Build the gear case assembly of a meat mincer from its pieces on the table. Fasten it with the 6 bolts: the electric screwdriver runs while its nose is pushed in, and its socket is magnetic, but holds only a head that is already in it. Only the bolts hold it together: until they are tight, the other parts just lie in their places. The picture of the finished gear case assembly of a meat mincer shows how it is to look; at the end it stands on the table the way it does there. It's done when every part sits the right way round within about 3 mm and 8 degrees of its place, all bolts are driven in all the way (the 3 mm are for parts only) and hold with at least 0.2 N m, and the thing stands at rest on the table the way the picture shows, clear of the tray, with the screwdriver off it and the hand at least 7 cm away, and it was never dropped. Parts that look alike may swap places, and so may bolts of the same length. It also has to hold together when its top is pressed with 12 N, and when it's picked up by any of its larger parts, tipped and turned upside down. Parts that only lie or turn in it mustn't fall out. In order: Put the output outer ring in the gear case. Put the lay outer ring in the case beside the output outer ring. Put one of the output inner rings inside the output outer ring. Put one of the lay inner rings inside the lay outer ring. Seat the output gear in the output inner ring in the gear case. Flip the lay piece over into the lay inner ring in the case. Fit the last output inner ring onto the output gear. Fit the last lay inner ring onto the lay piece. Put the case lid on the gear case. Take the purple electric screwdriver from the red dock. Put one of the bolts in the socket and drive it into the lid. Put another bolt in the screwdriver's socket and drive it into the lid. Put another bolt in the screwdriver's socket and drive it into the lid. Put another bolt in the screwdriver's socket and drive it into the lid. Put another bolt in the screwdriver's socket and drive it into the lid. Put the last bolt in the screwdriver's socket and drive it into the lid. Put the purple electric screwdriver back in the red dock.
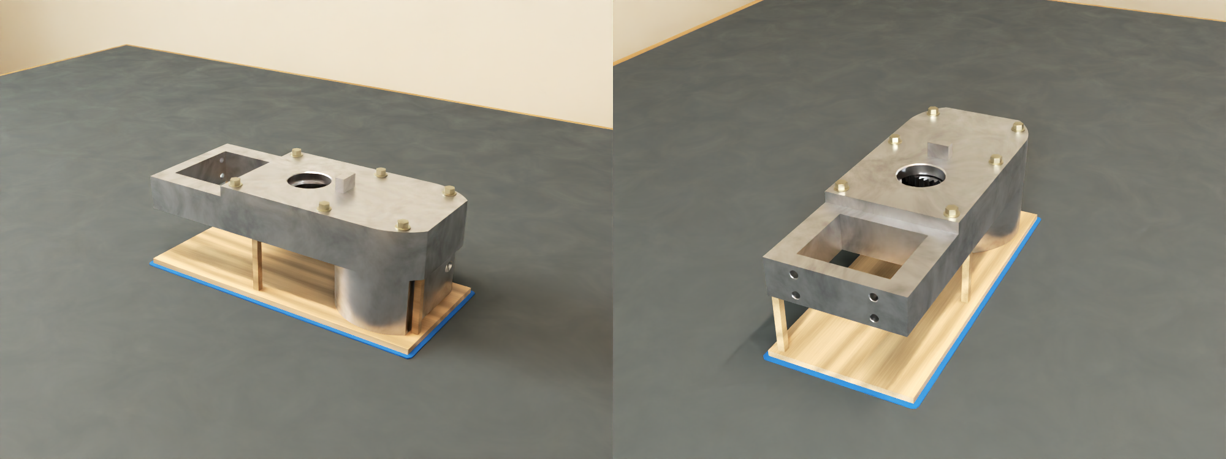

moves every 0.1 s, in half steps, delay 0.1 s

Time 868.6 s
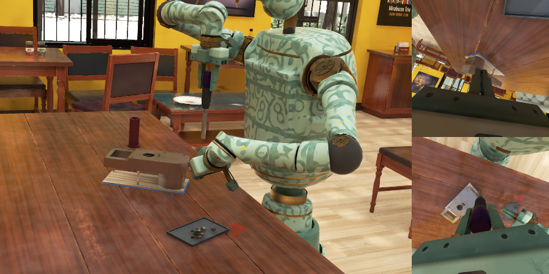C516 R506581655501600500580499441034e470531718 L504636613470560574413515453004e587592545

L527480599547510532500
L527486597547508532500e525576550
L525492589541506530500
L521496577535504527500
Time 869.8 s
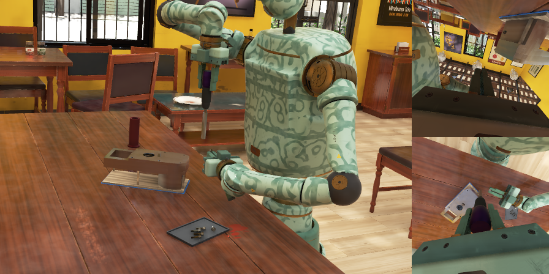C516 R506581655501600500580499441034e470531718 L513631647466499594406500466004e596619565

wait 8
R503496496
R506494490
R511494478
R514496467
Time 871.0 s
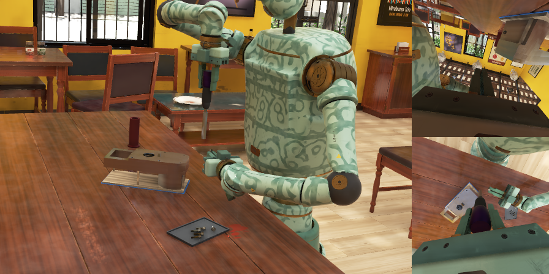C516 R506581654501600500580499441034e471531717 L513631647467500594406500467004e596619565

R518498461
R518498461
R515498469
R509500479
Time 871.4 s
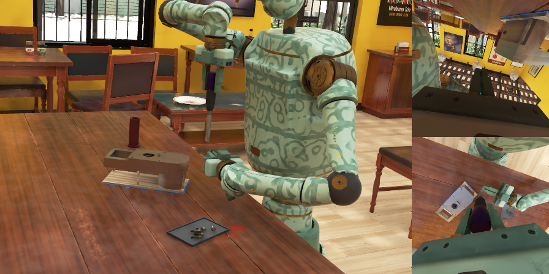C516 R509581647501600500580500441034e473530709 L513631647467500594406500467004e596619565

R504500491
hold
R503498501
hold
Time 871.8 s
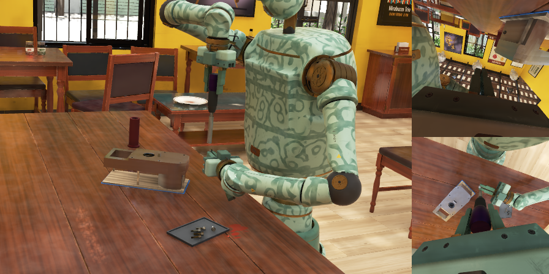C516 R511581644501600500580499441034e474530706 L513631647467500594406500467004e596619565

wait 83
R501498502
R499502512495500498500
R499508523489500497500
R498514538483500493500e472544558
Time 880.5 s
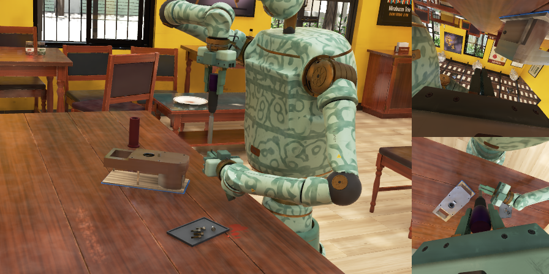C516 R511581644501600499580498441034e473530707 L513631647467499594406500467004e596619565

R497516545480500493500 Le499500498
R495518541480500493500
R498510533483500493500
R502514524488500495500
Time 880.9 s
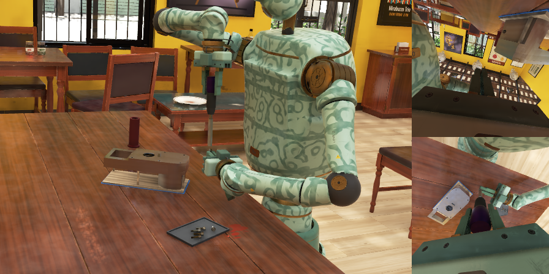C516 R509585652506599484580486442034e467539721 L512631646467500594406500467004e596619565

R498508513
R497504504
R501502502500500500500
R503502501
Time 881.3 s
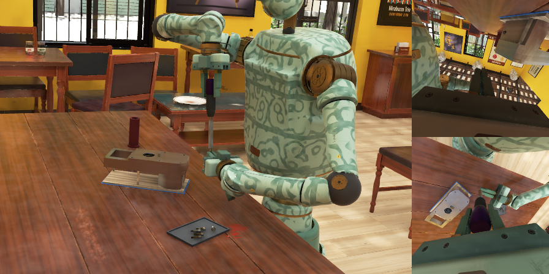C516 R509587656508597479580481443034e466544727 L513631647467500594406500467004e596619565

R501504502 L500498500
hold
hold
hold
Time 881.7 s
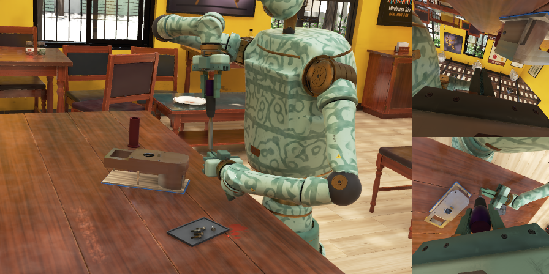C516 R509588656508597479580481443034e466545727 L513632647467500594406500467004e596619565

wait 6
R502502499
R503502496
R503500494500494500500
R503500494498488501500e497516490
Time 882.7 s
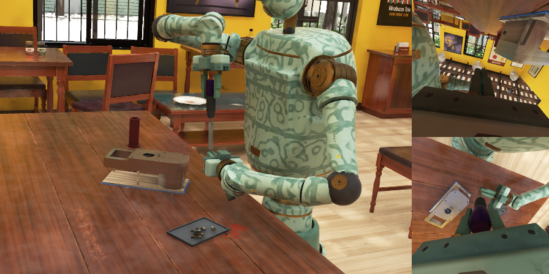C516 R509588655508597479580481443034e466544727 L513632646467500594406500467004e596619565

R505500493498478505500
R504500491499468507500
R506498485502462508500
R507498483503456510500
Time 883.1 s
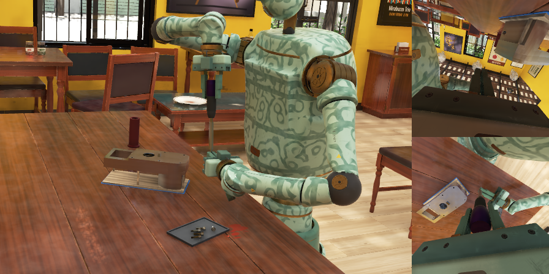C516 R510588654508598481590485458034e466546724 L513632646466500594406500466004e596619565

R508498482506454511500
R508498485506452511500
R508498485506450511500e503510460
R508498485507448508500
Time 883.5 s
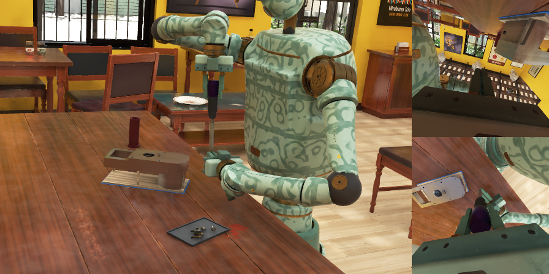C516 R511587650505599489599494490034e467545715 L513631646466500594406500466004e596619565

R508498485507448508500
R508498486508448507500
R508496486507448505500
R507496487506448503500
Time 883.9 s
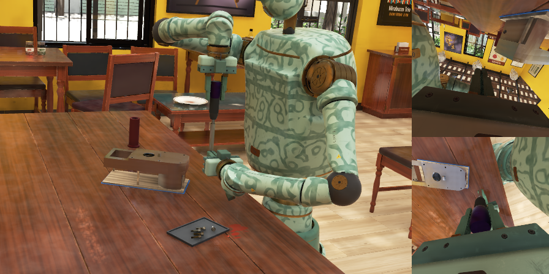C516 R513587647502600498596499527034e468546707 L513631647466499594406500466004e596619565

R505496493504448503500e505520475
R504496498501448502500
R503496501500450500500
R503498501499450498500
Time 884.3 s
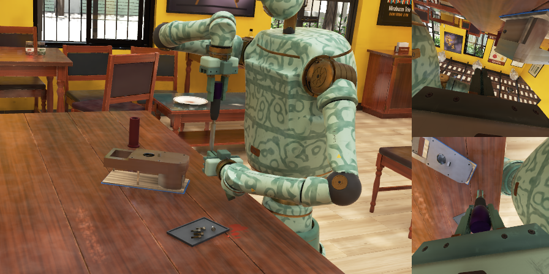C516 R514587646500600501579500561034e469549701 L513631647466499594406500466004e596619565

R503498501499454498500
R501498502500460500500e500508500
R501498502500472500500
hold
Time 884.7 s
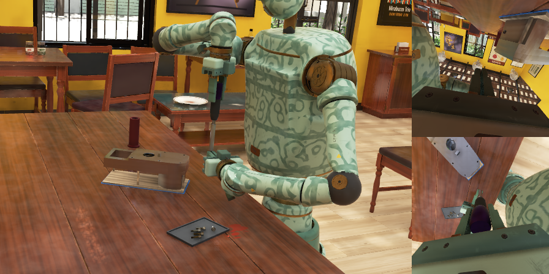C516 R514587646500600501556500583034e469552700 L513631646466499594406500466004e596619565

hold
R500496500500500500500
hold
hold
hold
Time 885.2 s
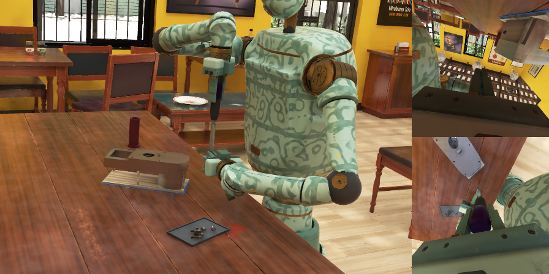C516 R514588646500600501554499584034e470553700 L513631647466499594406500466004e596619565

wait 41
L501500502500500500515
L501500502500500500514
hold
hold
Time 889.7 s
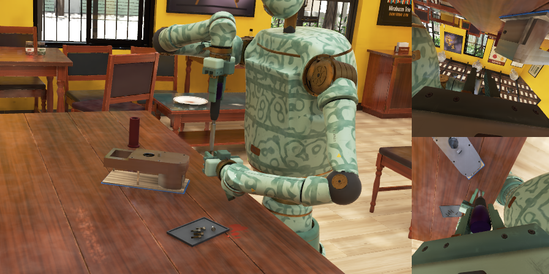C516 R514587646500600501554499584034e470553700 L513631647466499594406500466018e596619565

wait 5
R501494502
R503488501
R503478501 L503500496
R500470500 L505500488
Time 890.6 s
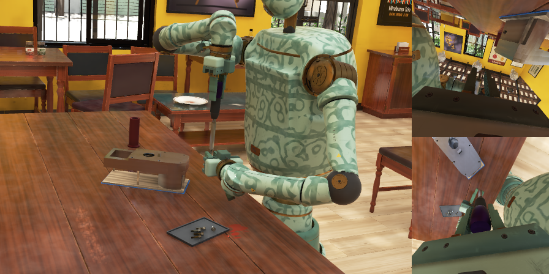C516 R514586646500600501554499584034e470552700 L513631647467499594406500467018e596619565

R495464503500506500500 L509500475498500501500
R489466508500516500500 L515500460
R477472517498528501500 L514498449491502505500
R467480523498540501500 L509498445482502510500
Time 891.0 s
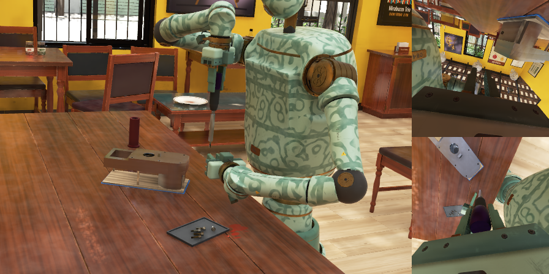C516 R512580647500600501560499580034e470545702 L515632640467501594406499467018e599617563

R457488526500550500500 L501496443470504516500
R454494529500556500500 L494498442460508522491
R453498530500560500500e492488557 L490500439453512526500
R451504531500558500500 L488504440448514526500e480452459
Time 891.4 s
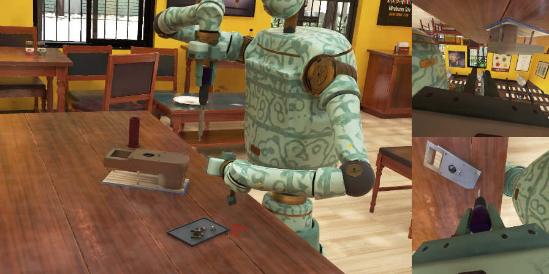C516 R503578653500600500585500552034e468540713 L515631628469519593406479473008e600609556

R450506529500558500500 L487508439448518526500
R453504530499558503500 L488506436448522526500
R455514534500560500500 L493516436450524525500
R453514530500560500500e501504547 L490516435451526522500
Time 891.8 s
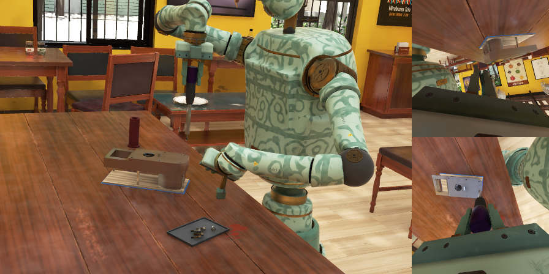C516 R492580659500600500599500512034e467538725 L512632615475548584410456499008e595600549

R452516528500560500500 L488518436451530520500
R454518529500558500500 L490518435452534517500
R458522527500556500500 L490520435454538516500
R461526525500554500500 L490522435453540514500
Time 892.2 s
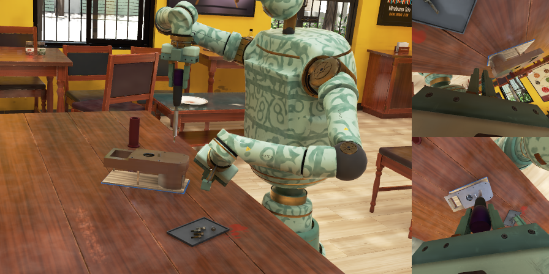C516 R482584665500600499595499469034e468539735 L510636601484572568421450535008e590595546

R468526520500544500500 L490522435456542510500
R476524515500532500500 L492522434456544508500
R489520508500518500500 L493524436459546504500
R497514504 L494526435460546501500
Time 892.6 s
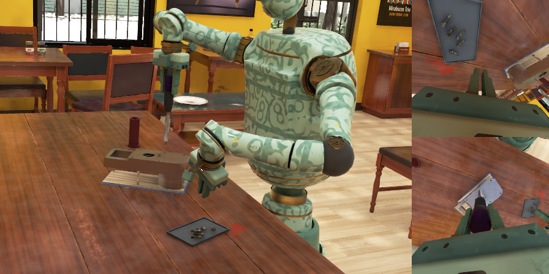C516 R475590669500600499582499442034e468541741 L508641587496589545442461572008e582593546

R501506502500502500500 L494528435462548500500
L493528438464548497500
L494528442467546493500
R502498499 L494526451472542490500
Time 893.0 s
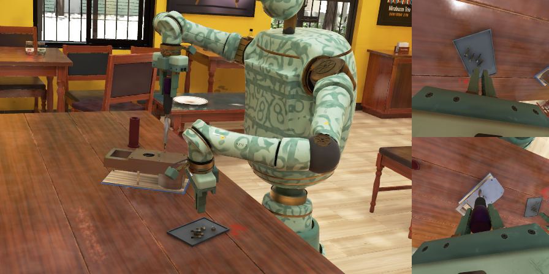C516 R475592669500600499581499441034e468543742 L506647574508598519471484594008e574592547

L496520463479532491500
L498514476485522494500
L501508488492512498500
hold
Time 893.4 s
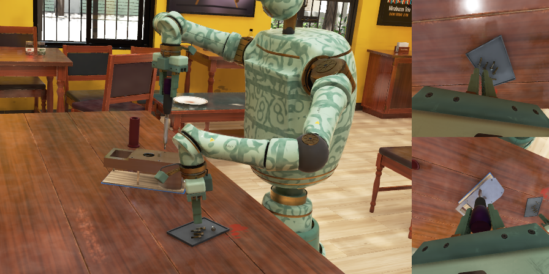C516 R475592669500600499581499441034e468543741 L506651566516599503491499600008e568593549

hold
hold
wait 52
R502502504
R503506505
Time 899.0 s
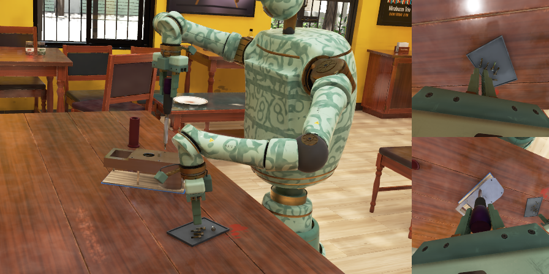C516 R475592669500600499581499441034e468543741 L505651566516599502491499600008e568593549

R502508504
R501508502
R501506502
R501502502
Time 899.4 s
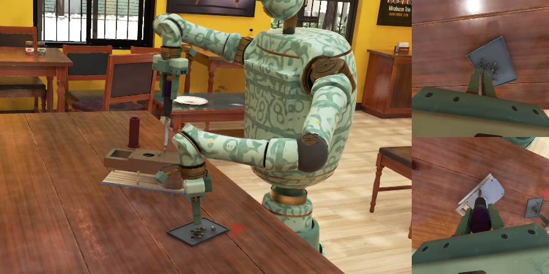C516 R476594670500600499581499441034e468544742 L505651566516599502491499600008e568593549

R501500502
R503500501
R503500501
R502502499
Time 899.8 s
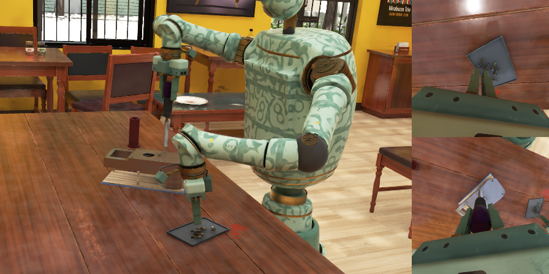C516 R476595670500600499581499441034e468545742 L505651566516599502491499600008e568593549

R500502500
hold
hold
hold
hold
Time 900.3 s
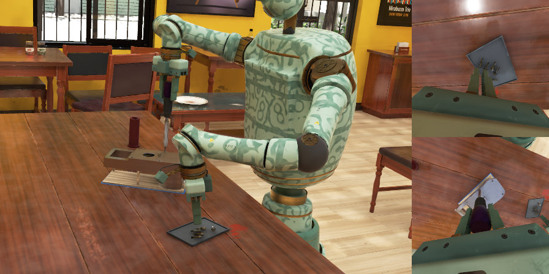C516 R476595670500600499581499441034e468545742 L506651566516599502491499600008e568593549

hold
hold
hold
hold
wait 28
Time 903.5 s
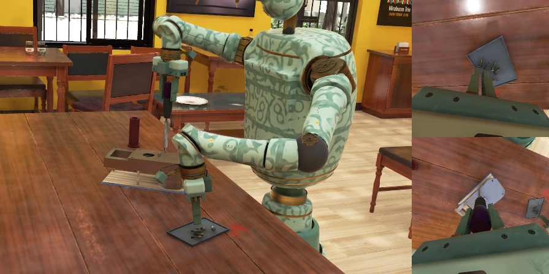C516 R475595670500600499581499441034e468545742 L505651566516599502491499600008e568593549

hold
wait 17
R503494501
R503490501
R503490501
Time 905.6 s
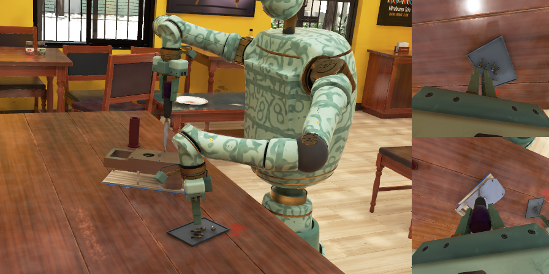C516 R476595670500600499581499441034e468545742 L505651566516599502491499600008e568593549

hold
hold
R500500500
hold
R503502501
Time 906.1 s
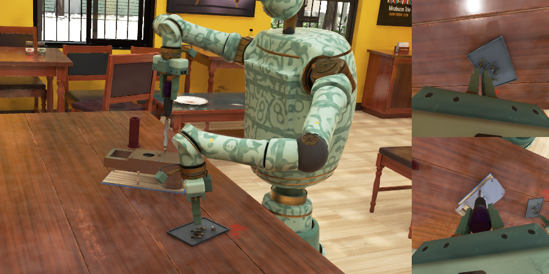C516 R476594670500600499581499441034e468544742 L505651566516599502491499600008e568593549

R503502501
hold
R500502500
hold
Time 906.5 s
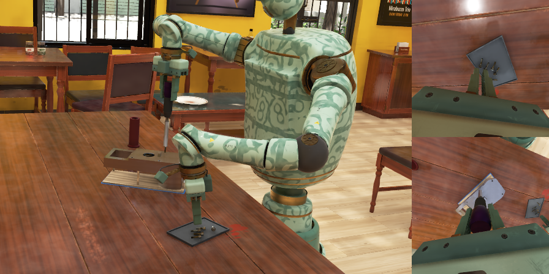C516 R476595670500600499581499441034e468544742 L506651566516599502491499600008e568593549

hold
hold
hold
hold
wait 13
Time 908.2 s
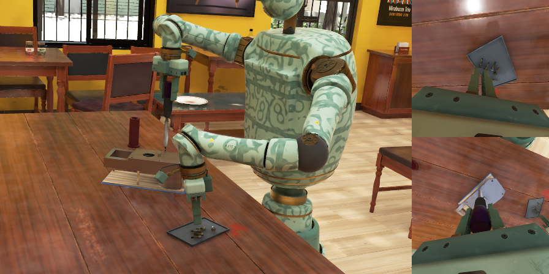C516 R476595670500600499581499441034e468545742 L506651566516599502491499600008e568593549

hold
hold
hold
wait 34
R503494501
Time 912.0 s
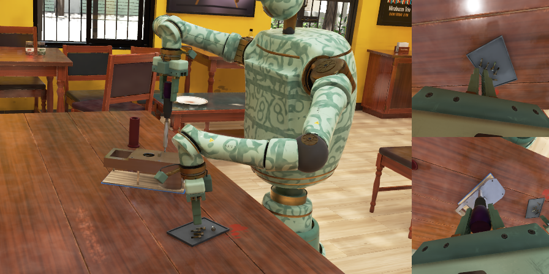C516 R476595670500600499581499441034e468545742 L505651566516599502491499600008e568593549

R503490501
R501490502
R500494500
R500498500
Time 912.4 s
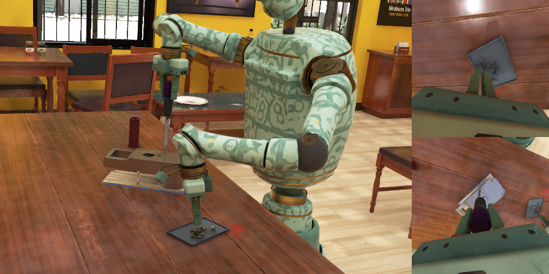C516 R476594670500600499581499441034e468544742 L506651566516599502491499600008e568593549

R500502500
hold
R501502502
hold
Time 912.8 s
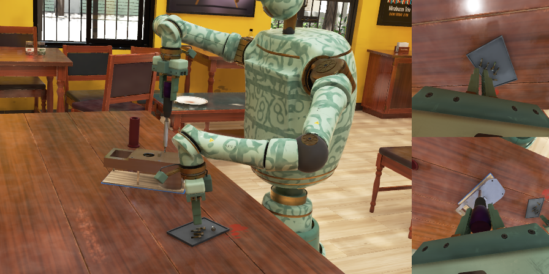C516 R475595670500600499581499441034e468544742 L505651566516599502491499600008e568593549

hold
R502498499
hold
hold
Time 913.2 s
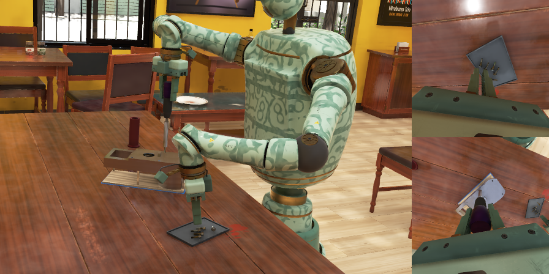C516 R475595670500600499581499441034e468545742 L505651566516599502491499600008e568593549

hold
hold
hold
hold
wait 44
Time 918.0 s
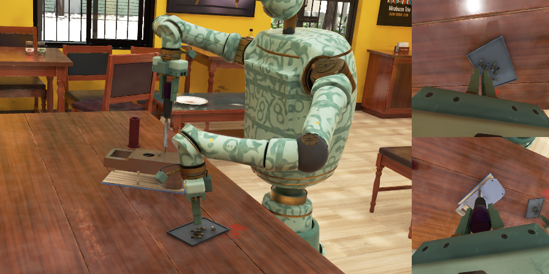C516 R475595670500600499581499441034e468545742 L505651566516599502491499600008e568593549

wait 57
R501498502 L500500500
R501502502 L500508500
R501504502 L498518501500498500500
R502506499 L494530501
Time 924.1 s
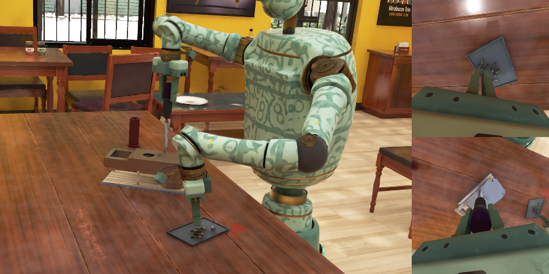C516 R475596670500600499581499441034e467545742 L505652566516599502491499600008e567594550

R502508499 L493536499500498500500
R500510500e496514497 L496532500
R501508502 L500522500e499508507
R501506502 L502516499
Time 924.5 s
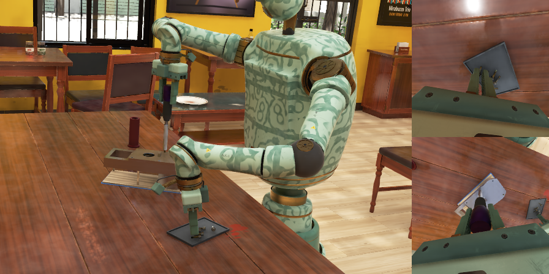C516 R475598670500600499581499441034e467547742 L504659566517599503490499599008e566597552

R503504501 L503512501
R503506501 L504514503
R500506500 L500508500
R500506500 L500504500
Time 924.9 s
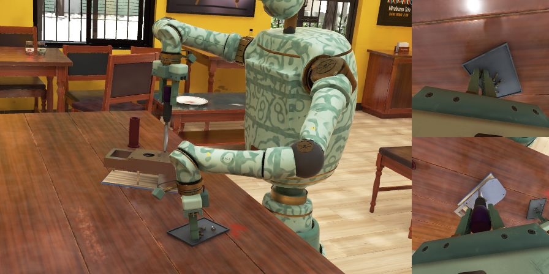C516 R475598670500600499581499441034e467547742 L504662566516599502490499599008e566598553

L501500502500498500492
hold
L500500500500500500500
R501504502
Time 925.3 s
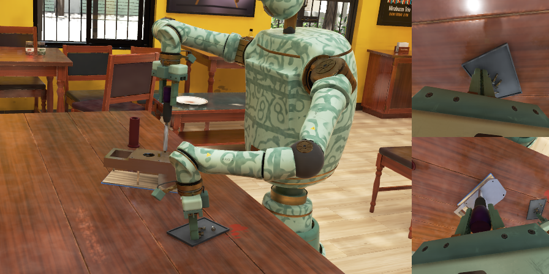C516 R475599670501600499581499441034e467547742 L504662567516599503489499599004e566598553

hold
R500506500
hold
hold
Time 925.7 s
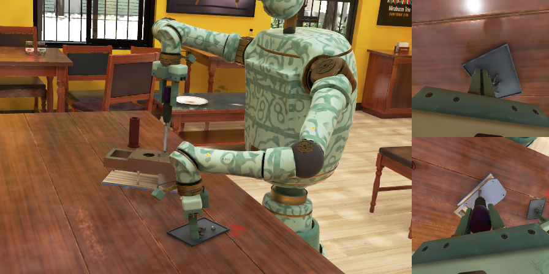C516 R475599670501600499581499441034e467548742 L504662566516599502489499599004e566598553

hold
L500494500
R501506502 L501486502
L502476504501498502500
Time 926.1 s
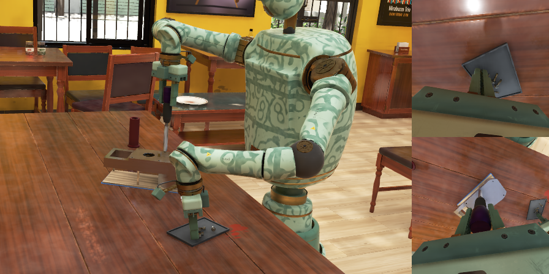C516 R475599670501600499581499441034e467548742 L504662566516599502489499599004e566598553

L502466508504494503500
R500504500 L502460520509486504500
R500506500 L503458535516478505500
L504458550523466505500
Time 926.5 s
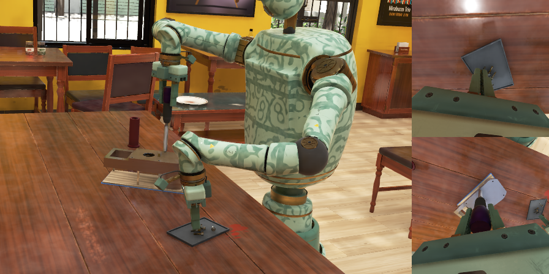C516 R475599670501600499581499441034e467548742 L505655570513599508483495598004e568596551

L507460562529458507500
L508464569535454506500
R501506502 L505466572538452502500
L505468572538454500500
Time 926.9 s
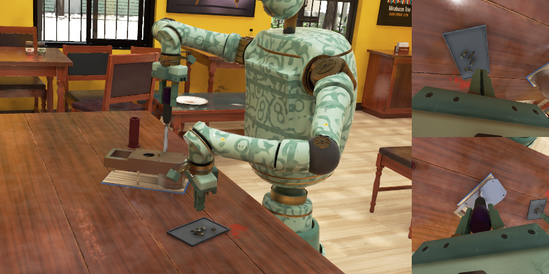C516 R475599670501600499581499441034e467548742 L506646582503595531455474585004e574594548

L506468574539454497500
L507470576543456495500
R500506500 L507472576544458492500
L508474578546460489500
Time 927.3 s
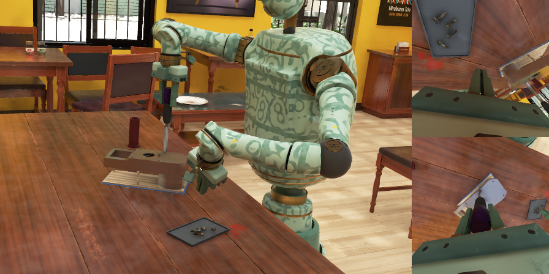C516 R476600670500600499581499441034e467548742 L507640597491583555430455556004e581595547

L510474577547462486500
L509476575546464484500
L507478576547466481500
R501506502 L507478576549470480500
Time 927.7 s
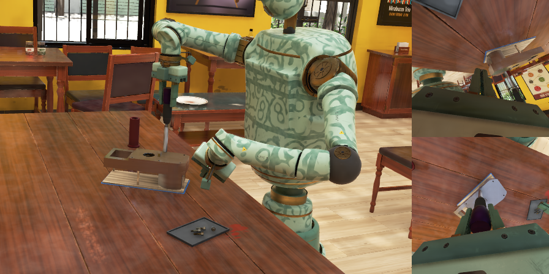C516 R475600670501600499581499441034e467548742 L509635613481563575415451519004e587599548

L509480575549474480500
L510484572549476478500
R500506500 L510488572550480475500
L510492574550482475500
